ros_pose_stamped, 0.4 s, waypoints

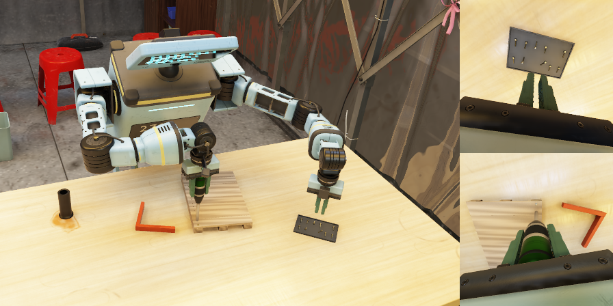R 455 -2 154, 0 0 -100, 1 -100 0, 38. L 616 378 101, 0 0 -100, 67 74 0, 10. Base. Camera 1657 -544 1150, -74 40 -54, 42 90 9
right_pose: {position: {x: 0.4549, y: -0.0021, z: 0.1539}, orientation: {x: -1.000, y: -0.003, z: 0.000, w: 0.001}}
right_gripper: {position: 0.0377}
left_pose: {position: {x: 0.6162, y: 0.3778, z: 0.1007}, orientation: {x: 0.357, y: 0.934, z: 0.001, w: 0.001}}
left_gripper: {position: 0.0096}
base: {forward: 0.0000, left: 0.0000, turn_left: 0.000}

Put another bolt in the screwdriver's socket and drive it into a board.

right_pose: {position: {x: 0.4554, y: -0.0038, z: 0.1543}, orientation: {x: -1.000, y: -0.003, z: 0.000, w: 0.007}}
right_gripper: {position: 0.0003}
left_pose: {position: {x: 0.6164, y: 0.3778, z: 0.1005}, orientation: {x: 0.357, y: 0.934, z: 0.001, w: 0.001}}
left_gripper: {position: 0.0098}
